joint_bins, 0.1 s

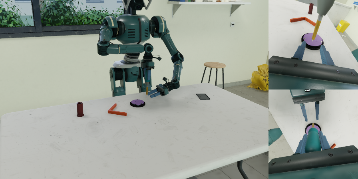R joints 70 27 -83 102 -108 91 -16, 423 -68 963, 1 0 -100, 100 1 1, 33. L joints 34 19 -63 61 -56 54 -104, 423 -37 825, -10 -94 -32, -99 10 2, 44. Torso joints 490. Base. Camera 1942 -875 1491, -85 40 -34, 42 91 1

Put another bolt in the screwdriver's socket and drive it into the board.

126 133 126 128 127 124 112 35 130 127 119 136 117 111 144 112 128 128 128 128
